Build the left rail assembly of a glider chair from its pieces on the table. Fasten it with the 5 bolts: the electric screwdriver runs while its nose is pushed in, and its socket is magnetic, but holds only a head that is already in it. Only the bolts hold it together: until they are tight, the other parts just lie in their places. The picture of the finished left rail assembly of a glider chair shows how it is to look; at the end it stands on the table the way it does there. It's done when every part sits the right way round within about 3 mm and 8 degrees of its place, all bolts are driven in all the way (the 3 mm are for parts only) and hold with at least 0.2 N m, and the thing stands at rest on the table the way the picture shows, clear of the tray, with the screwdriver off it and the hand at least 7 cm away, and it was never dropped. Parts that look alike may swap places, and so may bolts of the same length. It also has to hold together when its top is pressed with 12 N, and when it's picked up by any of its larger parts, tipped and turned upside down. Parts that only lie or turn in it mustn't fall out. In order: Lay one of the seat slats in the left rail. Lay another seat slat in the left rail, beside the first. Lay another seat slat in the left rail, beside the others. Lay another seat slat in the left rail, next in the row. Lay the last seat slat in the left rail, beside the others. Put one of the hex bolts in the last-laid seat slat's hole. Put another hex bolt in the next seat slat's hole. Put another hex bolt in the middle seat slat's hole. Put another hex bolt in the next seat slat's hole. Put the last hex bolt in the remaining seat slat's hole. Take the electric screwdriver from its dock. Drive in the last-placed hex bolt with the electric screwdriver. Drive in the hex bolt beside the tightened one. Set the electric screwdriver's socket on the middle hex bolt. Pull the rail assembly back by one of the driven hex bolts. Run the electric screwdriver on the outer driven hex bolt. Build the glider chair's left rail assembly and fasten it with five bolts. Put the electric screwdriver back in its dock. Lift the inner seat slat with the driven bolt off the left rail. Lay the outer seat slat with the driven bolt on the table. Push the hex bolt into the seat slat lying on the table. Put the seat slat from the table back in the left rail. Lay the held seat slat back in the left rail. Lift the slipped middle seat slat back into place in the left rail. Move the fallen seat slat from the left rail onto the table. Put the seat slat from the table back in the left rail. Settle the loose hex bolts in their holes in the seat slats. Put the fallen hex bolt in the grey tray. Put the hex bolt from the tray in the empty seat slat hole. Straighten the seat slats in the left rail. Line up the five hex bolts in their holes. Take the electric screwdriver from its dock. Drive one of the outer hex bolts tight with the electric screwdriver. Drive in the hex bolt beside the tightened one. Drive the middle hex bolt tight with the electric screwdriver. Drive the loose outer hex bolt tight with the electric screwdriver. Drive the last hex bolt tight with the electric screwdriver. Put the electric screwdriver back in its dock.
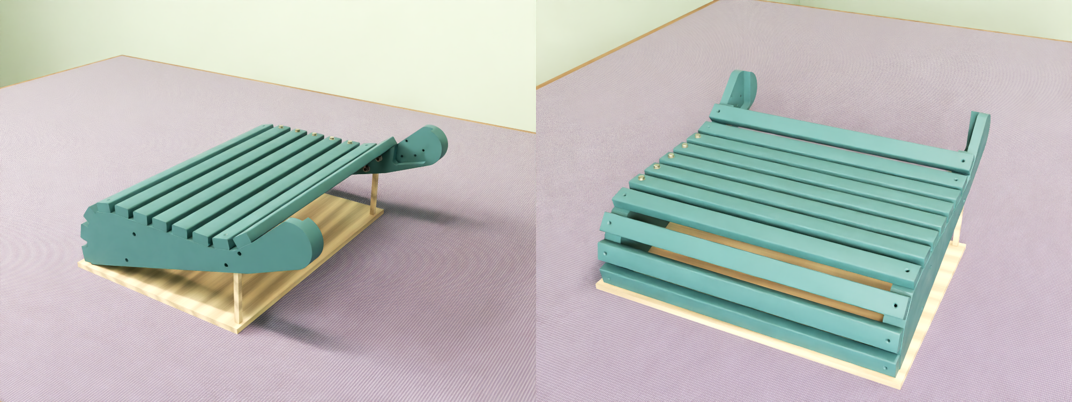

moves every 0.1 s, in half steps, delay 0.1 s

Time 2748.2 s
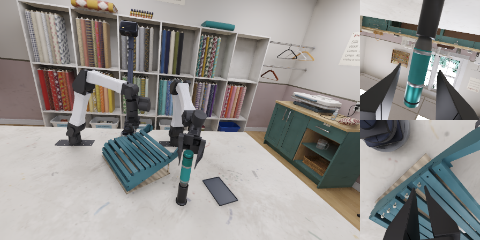C522 R440607468506600507599493515016 L512600386477527406597495475062

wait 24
R494510507502500507500
R496504499499498502500
R500500494496496501500
R500500494494496498500
hold
hold
hold
hold
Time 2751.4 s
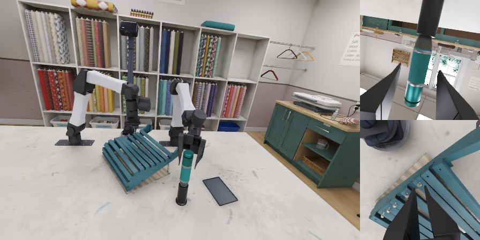C522 R440607468506600506598493516016 L512600386477527406597495475062

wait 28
R500506500499498502500
R502516501501500504500
R503522503502500507500
R503526503502500509500
R504532501501500511500
R504532501501500511500
R504526501
